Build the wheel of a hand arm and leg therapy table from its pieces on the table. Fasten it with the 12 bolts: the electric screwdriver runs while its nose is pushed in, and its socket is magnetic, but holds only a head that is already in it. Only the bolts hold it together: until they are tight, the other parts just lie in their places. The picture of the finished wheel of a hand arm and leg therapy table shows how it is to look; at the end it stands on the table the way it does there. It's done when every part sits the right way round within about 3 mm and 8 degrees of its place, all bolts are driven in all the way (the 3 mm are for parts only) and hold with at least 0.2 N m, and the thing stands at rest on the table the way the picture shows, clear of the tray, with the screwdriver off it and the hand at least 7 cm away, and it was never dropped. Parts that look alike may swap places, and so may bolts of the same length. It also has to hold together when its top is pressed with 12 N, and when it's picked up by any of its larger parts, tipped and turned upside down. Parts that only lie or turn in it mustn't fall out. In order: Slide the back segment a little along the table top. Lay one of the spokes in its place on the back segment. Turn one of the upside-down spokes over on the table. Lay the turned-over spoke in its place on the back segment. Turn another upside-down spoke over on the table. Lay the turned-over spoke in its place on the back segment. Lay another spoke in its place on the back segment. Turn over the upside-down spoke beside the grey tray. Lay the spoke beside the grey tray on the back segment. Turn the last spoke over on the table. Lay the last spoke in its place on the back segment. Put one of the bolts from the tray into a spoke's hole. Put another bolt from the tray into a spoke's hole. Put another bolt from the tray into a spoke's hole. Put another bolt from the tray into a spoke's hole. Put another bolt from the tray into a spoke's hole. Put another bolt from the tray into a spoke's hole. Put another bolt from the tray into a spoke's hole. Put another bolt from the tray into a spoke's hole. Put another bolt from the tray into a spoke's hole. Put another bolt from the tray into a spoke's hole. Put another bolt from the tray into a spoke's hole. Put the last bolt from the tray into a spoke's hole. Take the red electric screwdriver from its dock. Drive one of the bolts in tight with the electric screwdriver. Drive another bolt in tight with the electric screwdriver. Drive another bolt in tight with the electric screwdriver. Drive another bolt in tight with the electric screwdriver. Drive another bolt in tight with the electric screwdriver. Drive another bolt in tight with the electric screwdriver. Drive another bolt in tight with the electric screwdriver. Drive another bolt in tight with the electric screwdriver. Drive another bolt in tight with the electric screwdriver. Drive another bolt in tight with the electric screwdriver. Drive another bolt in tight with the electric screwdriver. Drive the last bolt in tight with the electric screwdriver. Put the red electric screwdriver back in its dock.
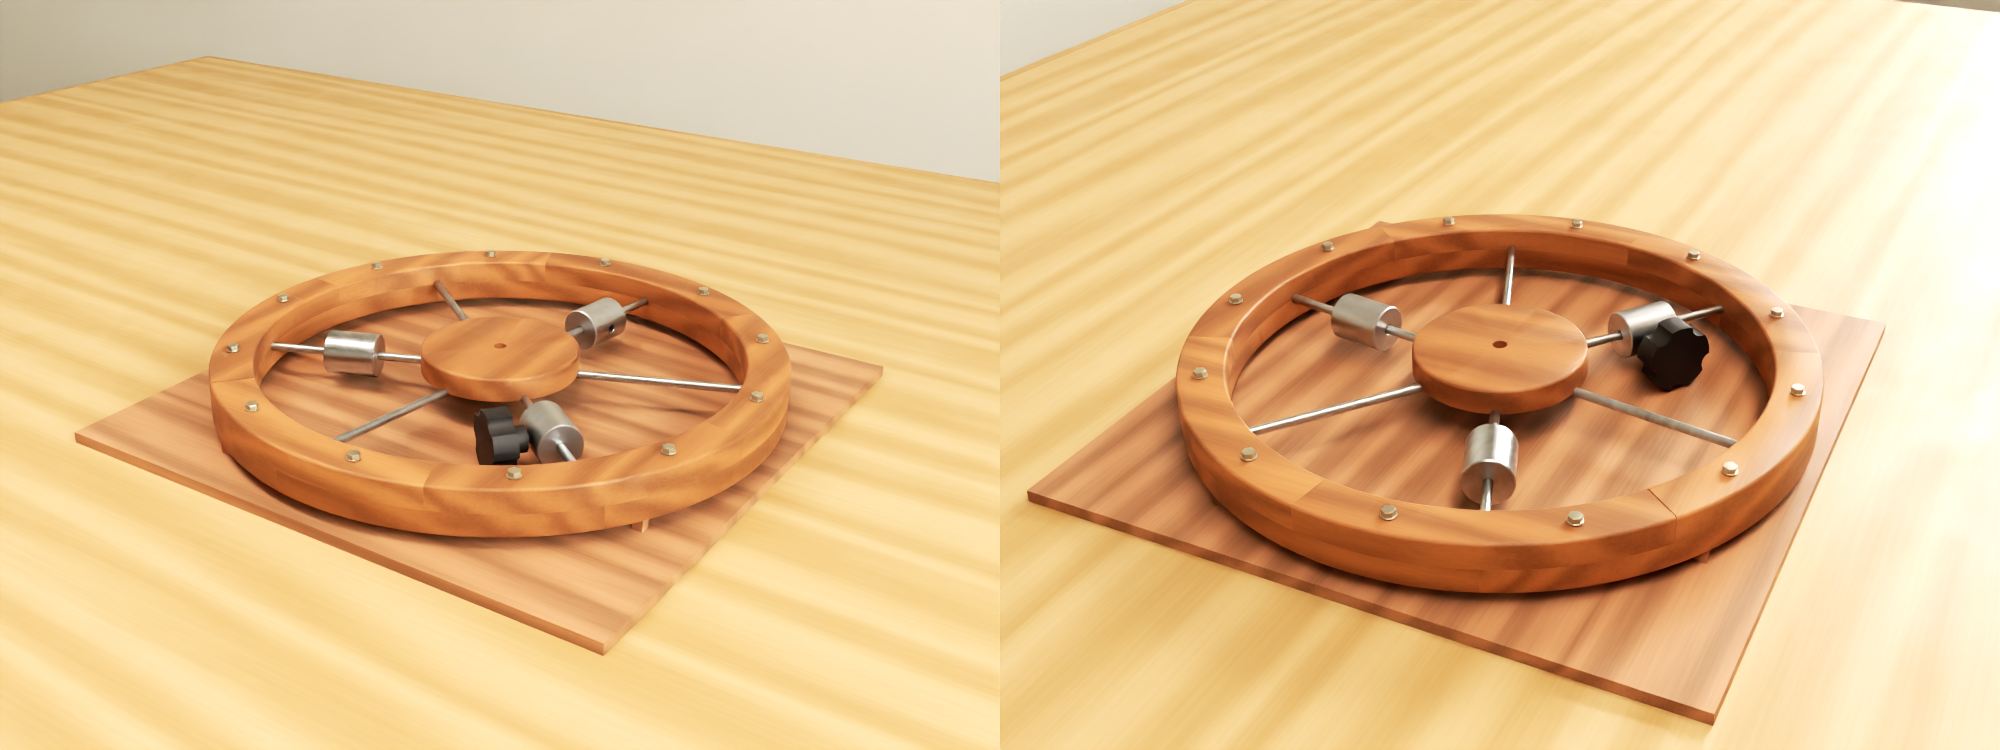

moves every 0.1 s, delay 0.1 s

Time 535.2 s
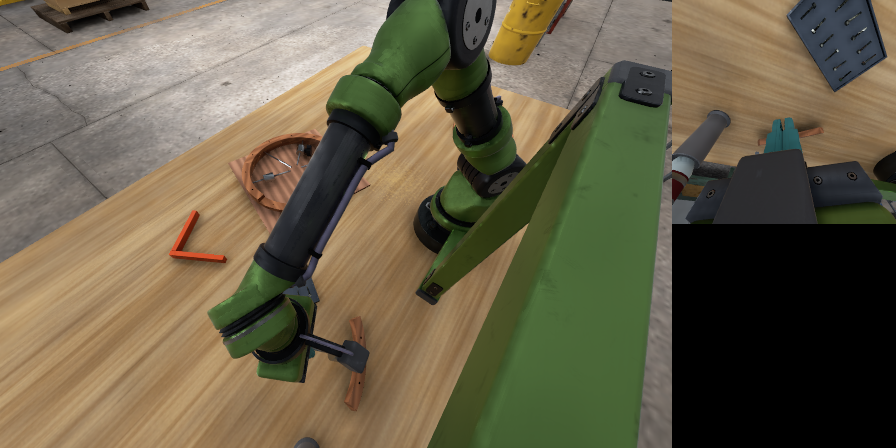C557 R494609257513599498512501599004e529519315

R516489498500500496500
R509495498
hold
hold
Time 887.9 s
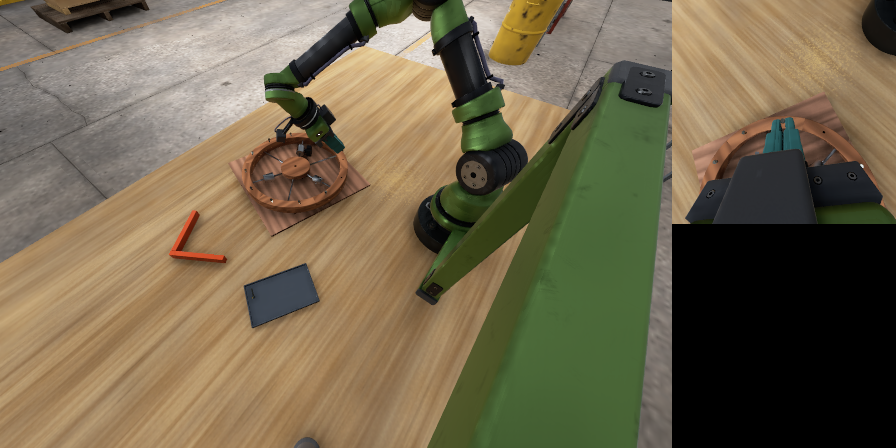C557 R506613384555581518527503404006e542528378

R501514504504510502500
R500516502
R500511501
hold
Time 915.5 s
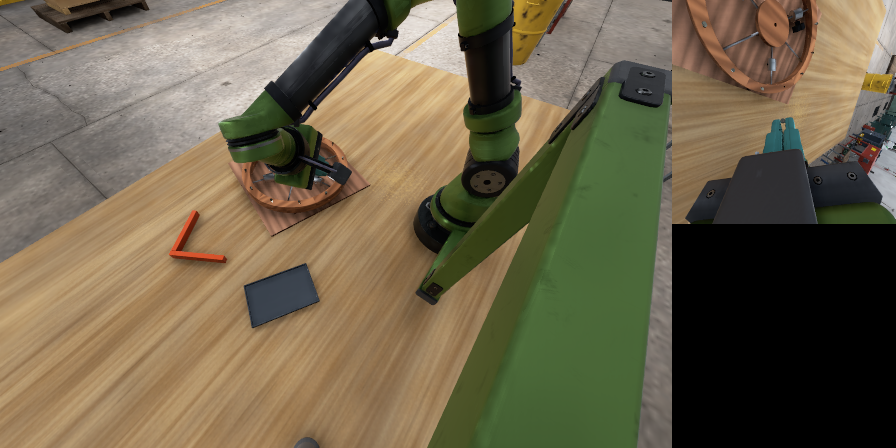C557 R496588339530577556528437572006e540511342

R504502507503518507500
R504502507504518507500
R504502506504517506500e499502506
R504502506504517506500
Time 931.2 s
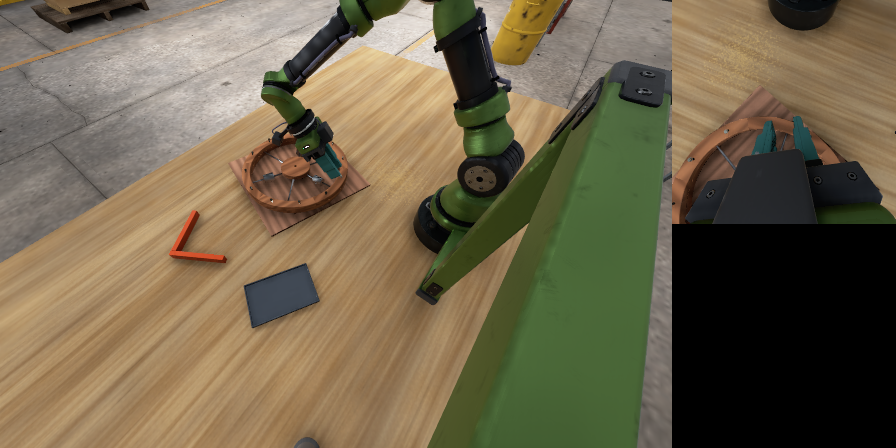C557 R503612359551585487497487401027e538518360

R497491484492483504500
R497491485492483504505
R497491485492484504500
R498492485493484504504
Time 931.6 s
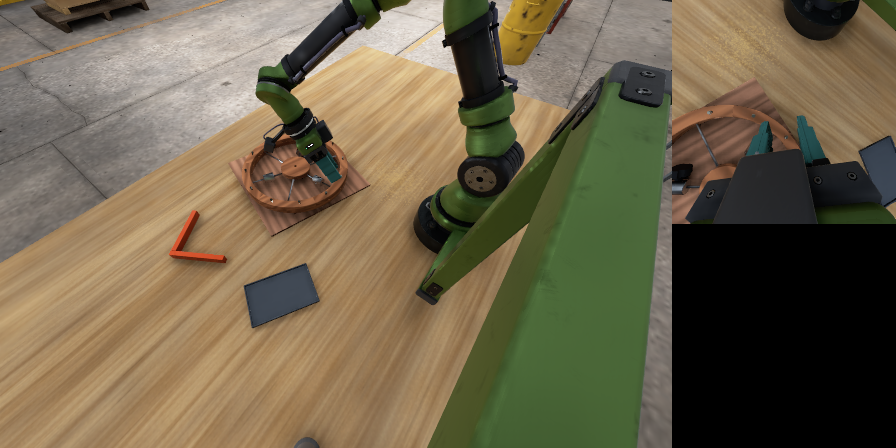C557 R502607352548587490526475407037e540515357

R497492484493484504500e506496498
R497493484493483504505
R497494485493483504500
R497494485492483504504
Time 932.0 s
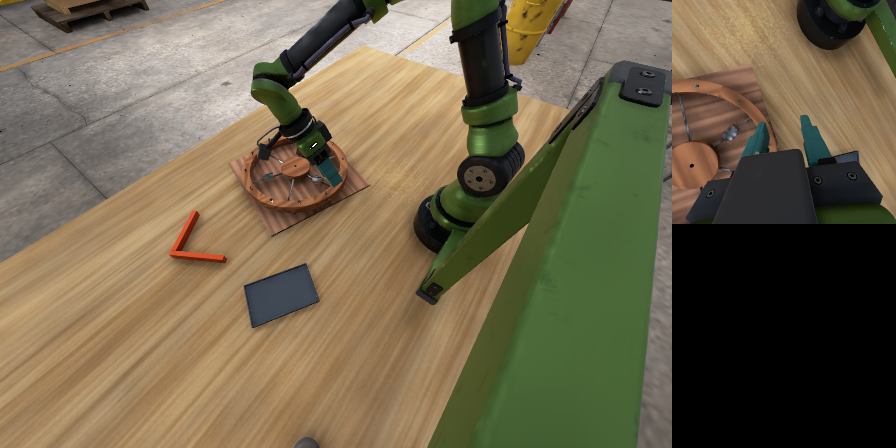C557 R500604345544589493550469419046e542514355

R497494485492484504500
R497495485493484504504
R498495484494483504500
R498495484493483504504
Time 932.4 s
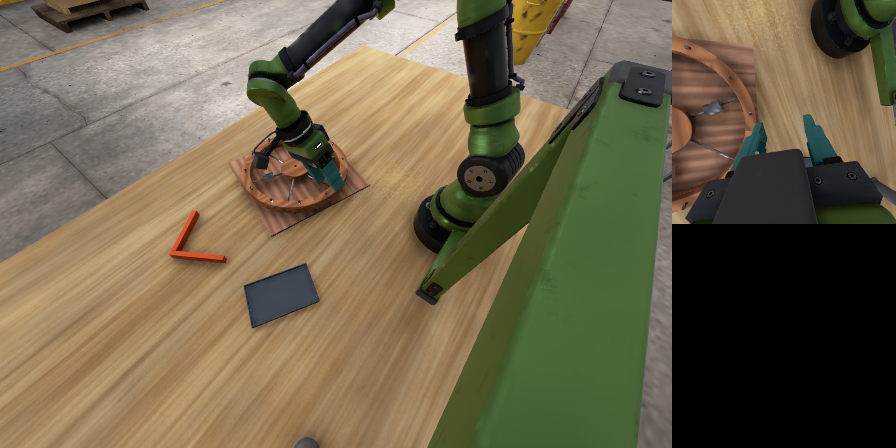C557 R499602339541591493568465436054e544512353

R498496484493483503500
R498496484494483503505
R497496484494483504500
R497496484493483504504e501500501
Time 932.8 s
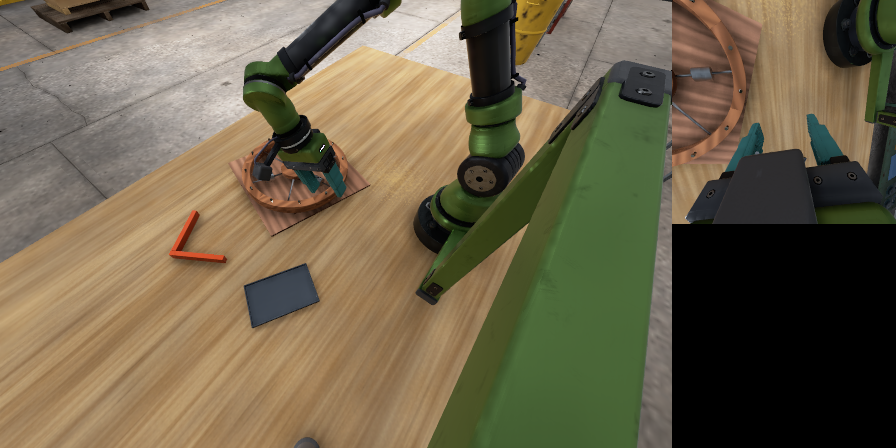C557 R499600332538593495584464459063e544511352

R498497484493483503500
R498498485494483503504
R498499484494483503500
R498499484494483503503
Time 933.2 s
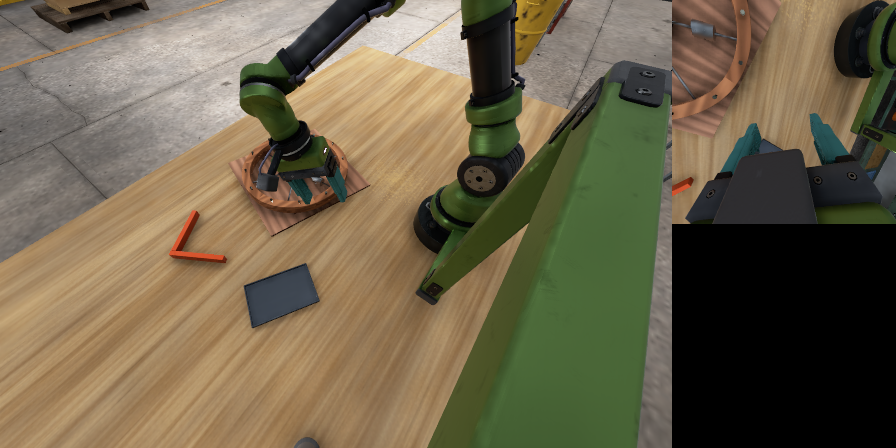C557 R497598324534594495593466489071e544511352

R498499484494483503500
R498499485494483503500
R498499484494483503500
R499500484494483504500e497503503
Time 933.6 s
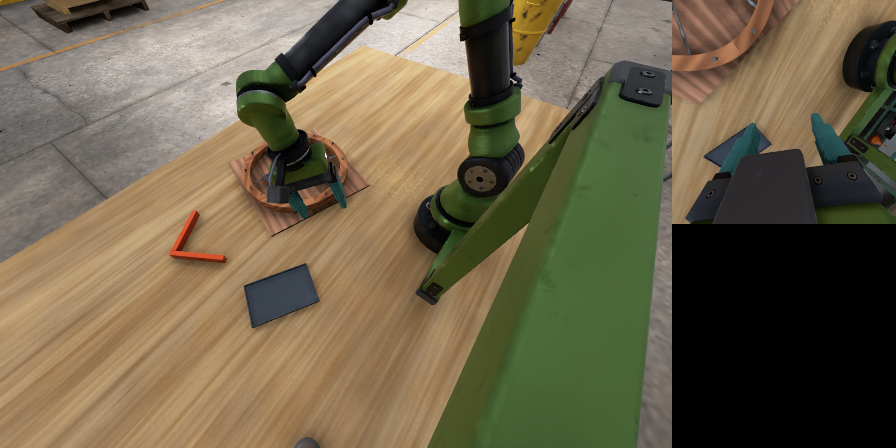C557 R497598318531595495594470514074e543512351

R499500485494483504500
R499500485494483503500
R498499484494482503500
R497499485495482503500
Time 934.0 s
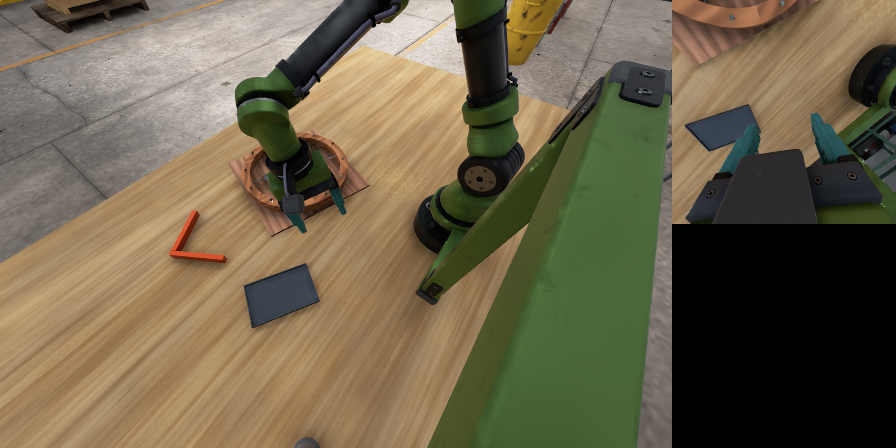C557 R496598311528596494588477540074e541513352

R498499485495483503500
R498499485494483503500
R498499485494483503500
R498498485495483503500e493505503
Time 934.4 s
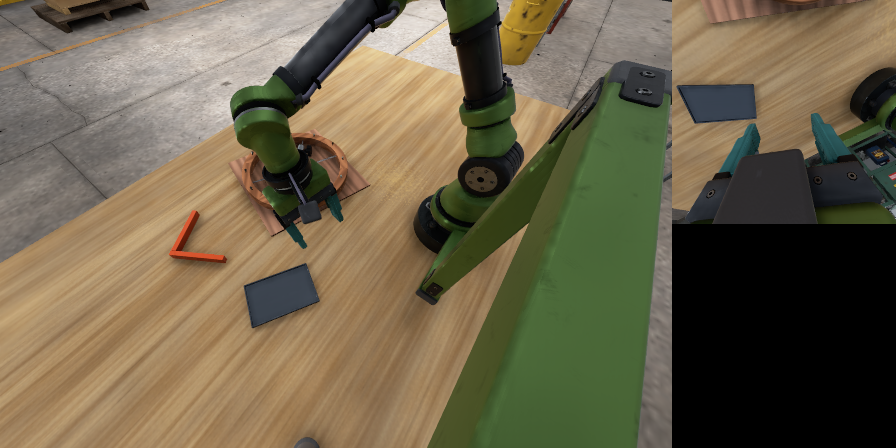C557 R495598304524597493573486567074e539514352

R499498485495482504500
R499499485495482504500
R500499485495482503500
R499498485495483503500
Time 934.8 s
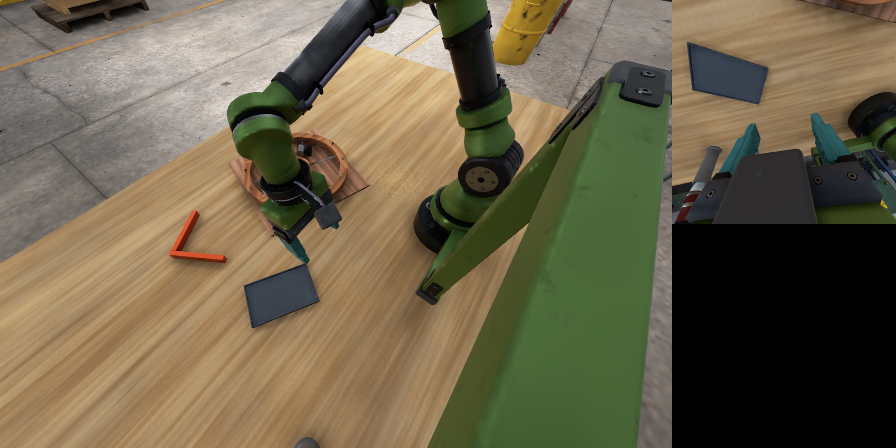C557 R495597297521597492553495585074e536516353

R498497486495483503500
R498497485495482503500
R499497484495482503500e491506501
R498497484495483504500
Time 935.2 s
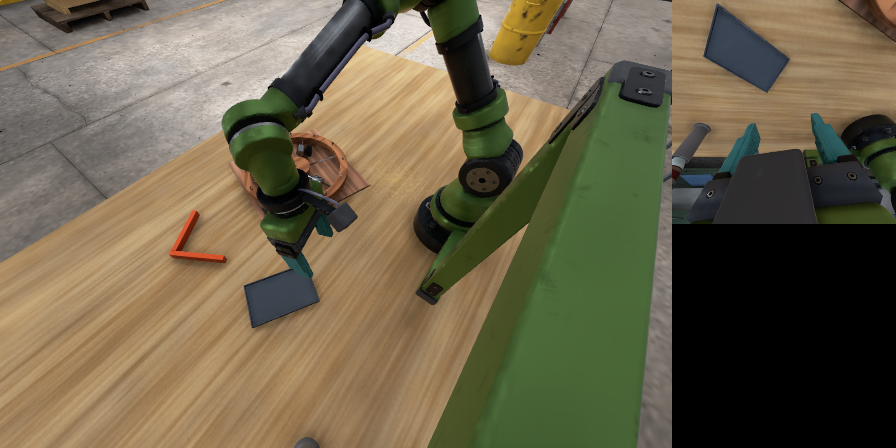C557 R494596291519598490528504596074e533518352

R498497485495483504500
R497497485496482503500
R497496485496482503500
R498496484495483504500
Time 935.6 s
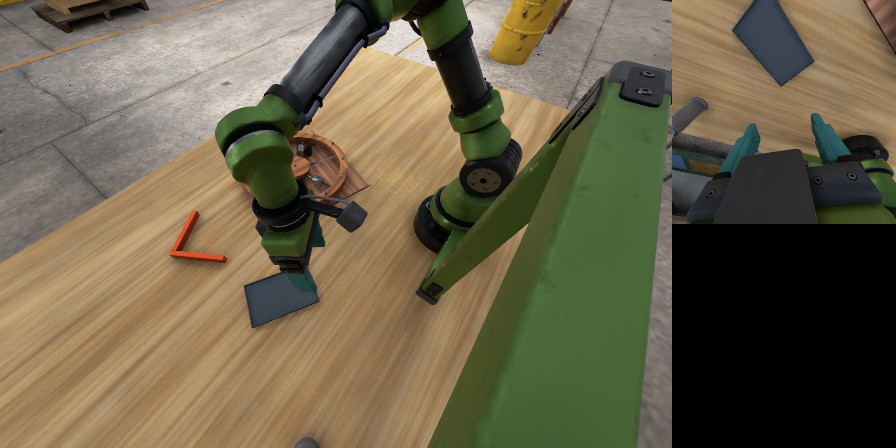C557 R493594284517598489501511599074e529520351

R498496483495483504500
R498496483495482503500e490508497
R498496484495482503500
R498496485496483504500
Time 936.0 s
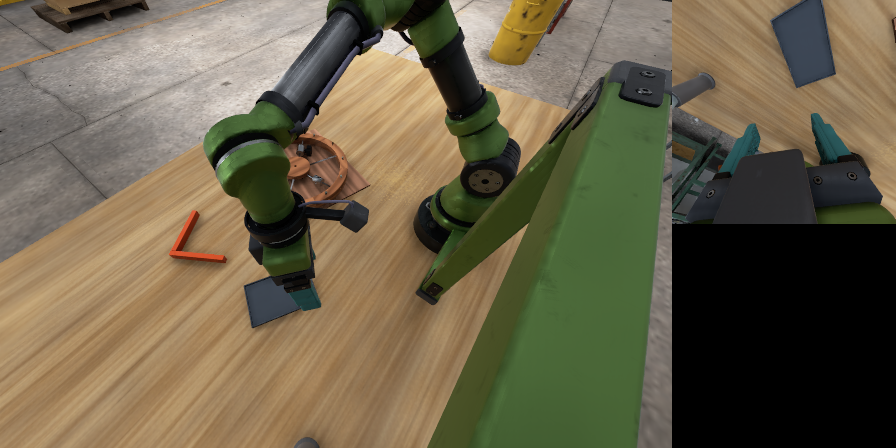C557 R492593278516598486478517596074e525523349

R499496485496483504500
R498496485495482504500
R498497484495482504500
R498497484496483504500e490508495
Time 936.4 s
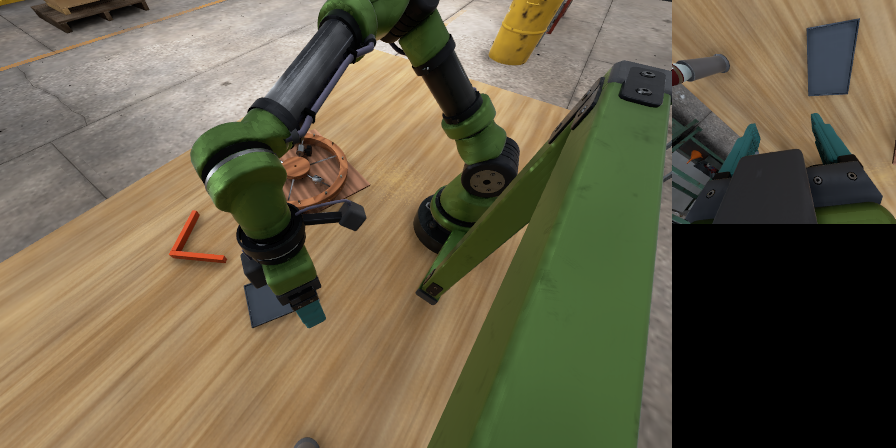C557 R491591271514598483452522585074e522525347

R498496484496483504500
R498496484495482504500
R498496484495482504500
R498496484496483504500
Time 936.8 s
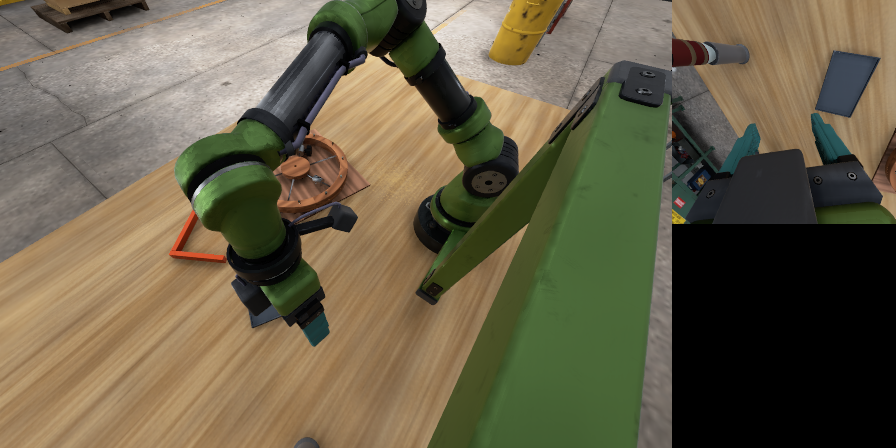C557 R491589263513597480427523565074e518528344

R497495483496483505500
R498495483496483505500
R499495483495483504500
R498495483495482504500
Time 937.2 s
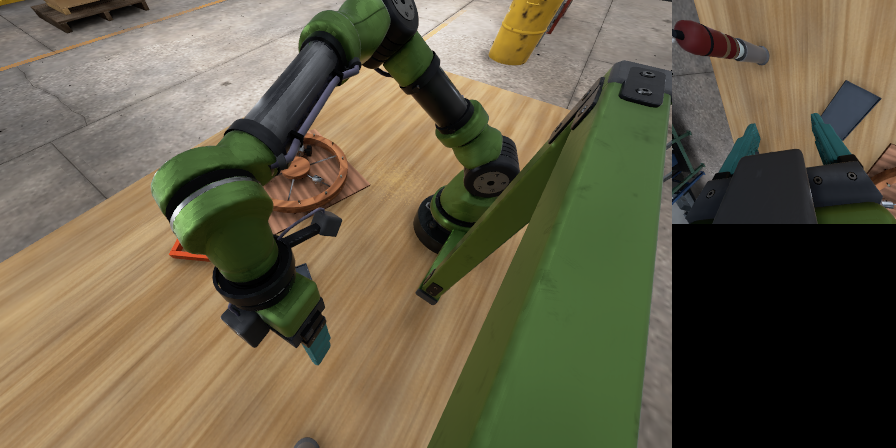C557 R490587256512597477412521542074e516530339

R498495482496482505500
R498495482496483505500e492508488
R498495482495483505500
R498495482495483504500
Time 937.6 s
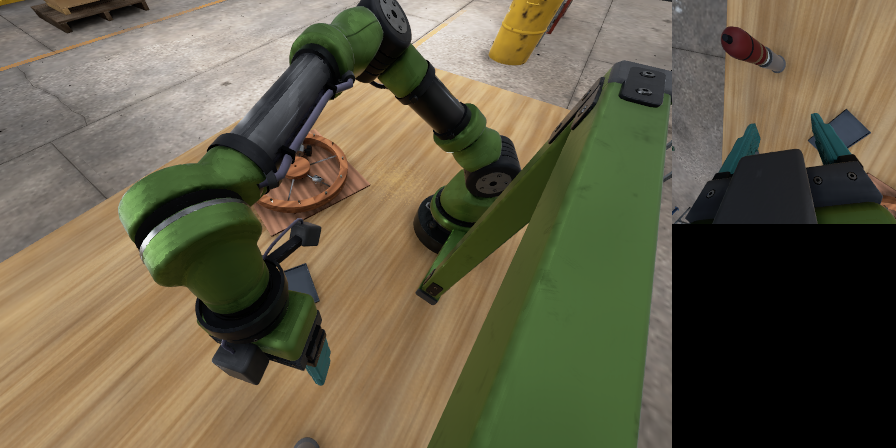C557 R489585248512596474403517516074e513533334

R497495481495483505500
R497496481495483505500
R498495480495482505500
R499494480496483505500
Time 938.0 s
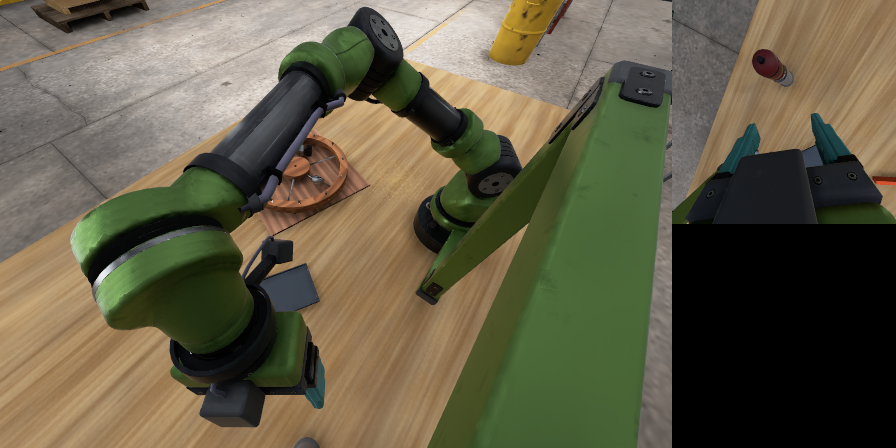C557 R488583241513595471401511492074e511535328

R499495481496483505500
R498495482495484505500
R499495484496487504500
R500496488497491503500
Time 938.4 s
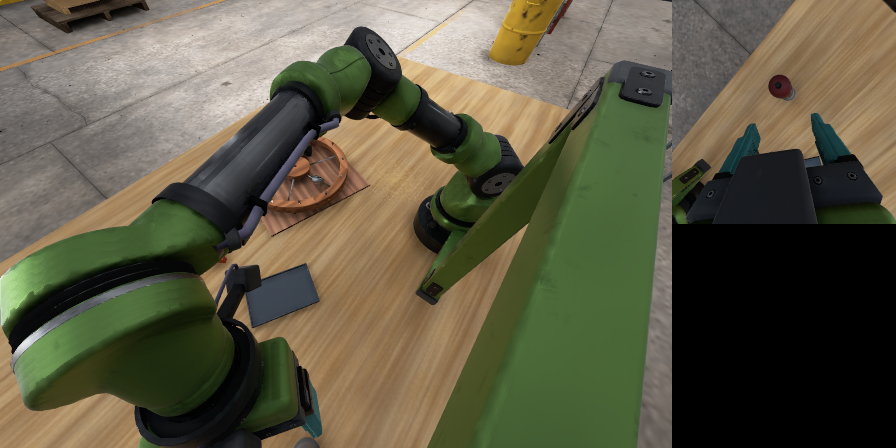C557 R487580232514594468406502465074e511537321

R500499494
hold
R500500500500500500500
hold
hold
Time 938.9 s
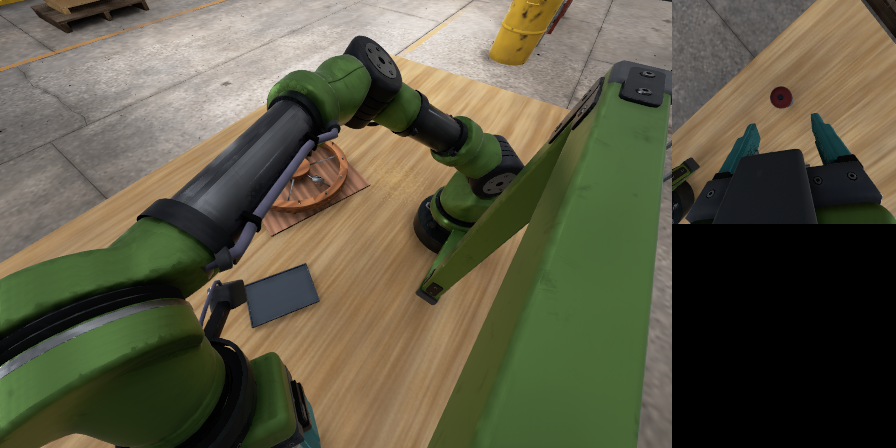C557 R487580230514593467408500462074e511537320

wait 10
R500503498
R501508495
R503515490500500500497e495510495
R506522486500500500507
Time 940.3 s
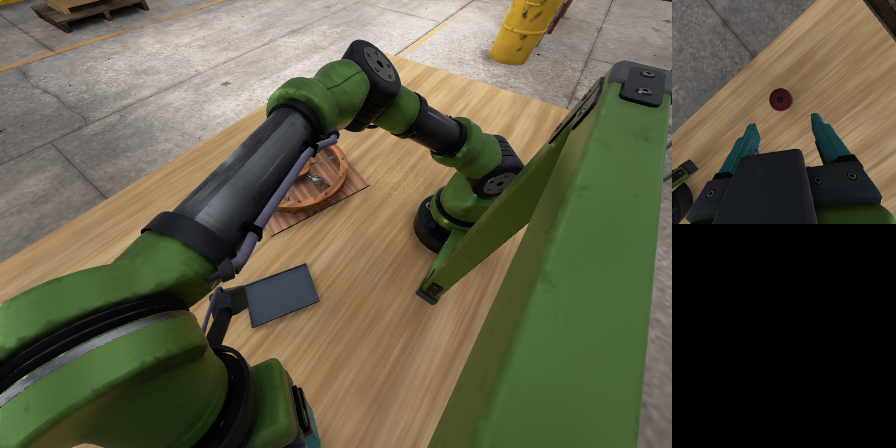C557 R488584228514593467408500462074e509539318

R507526484500500500504
R505525486
R504522488500500500490
R504519489500500500492
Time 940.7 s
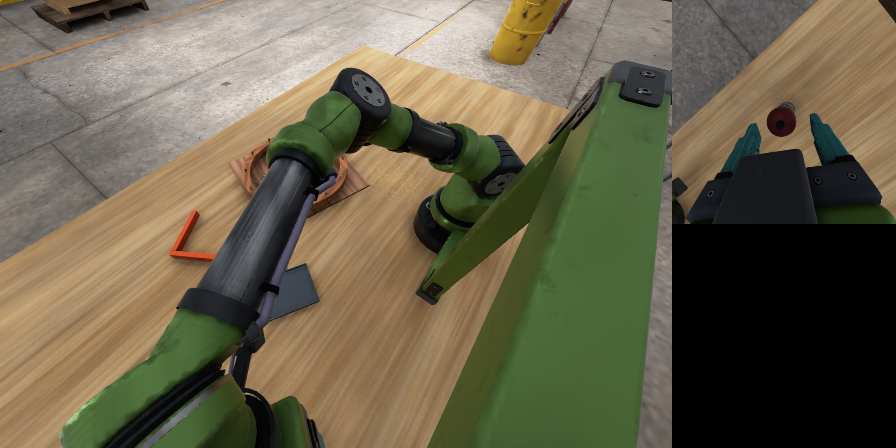C557 R491595221514593467408500462069e508544314

R504516491500500500489
R502512493
R502508495
R501504497
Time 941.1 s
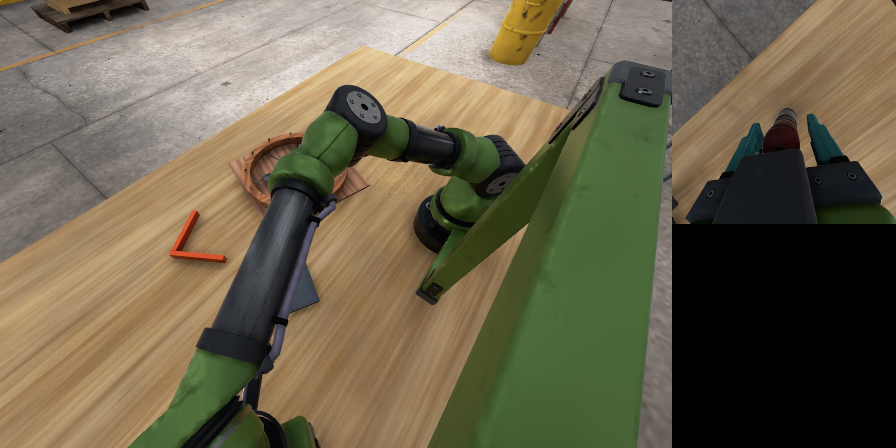C557 R492600219514594467408500462060e507547311

R501502499
R501502499
hold
hold
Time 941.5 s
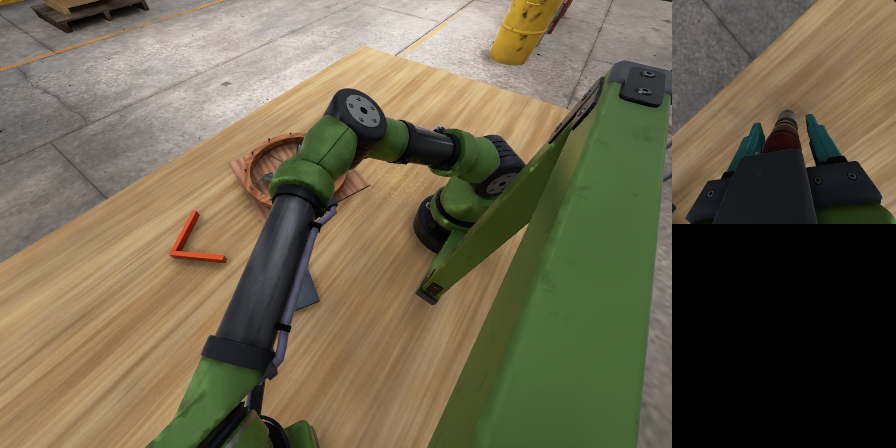C557 R492601218514593467408500462060e507547311

R500500500500500500460
R500500500500500500460
R500500500500500500460
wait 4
R500500500500500500460
R500500500500500500460
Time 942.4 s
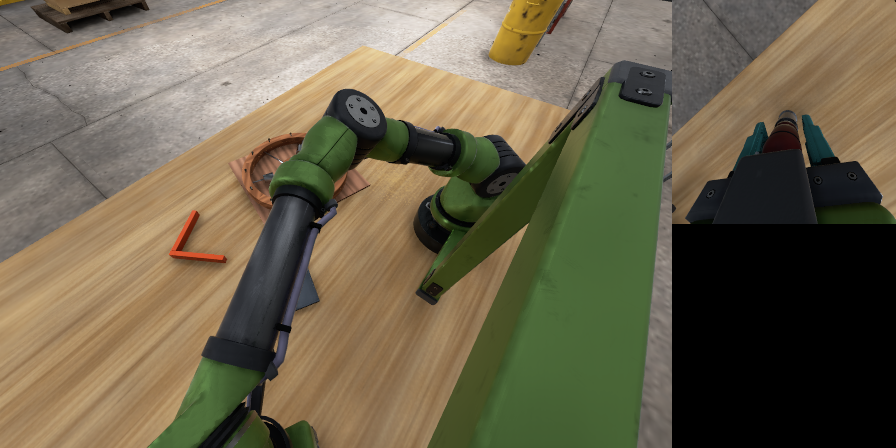C557 R492601218514593467408500462039e507547311

R500500500500500500490
R500500500500500500490
R500500500500500500490
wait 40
R500494500
R500485500
R500474500e504492499
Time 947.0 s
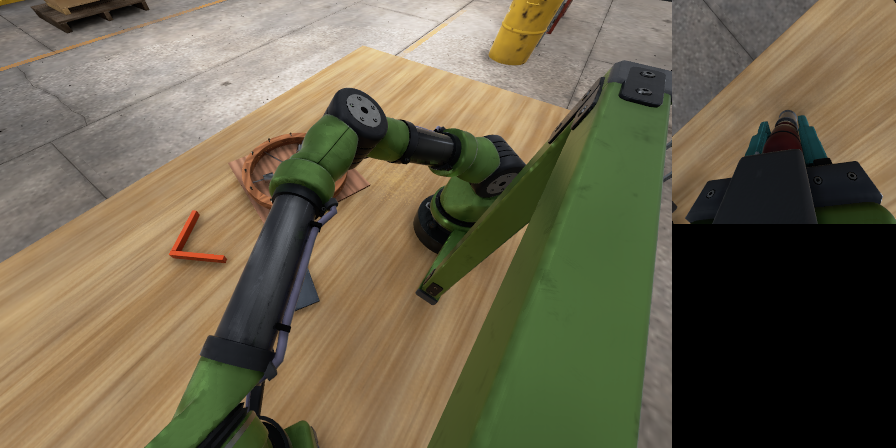C557 R492597218514594467408501462039e508546311

R499466499
R499463499
R500463500
R499464502
